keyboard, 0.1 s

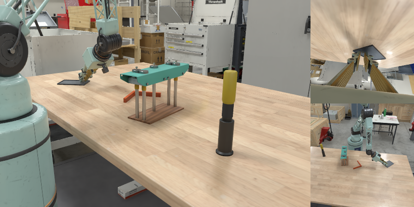R -380 339 1566, -52 61 60, -76 0 -65, 16. Base. Camera 371, 0 30 96, 100 0 0

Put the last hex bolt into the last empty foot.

> f1
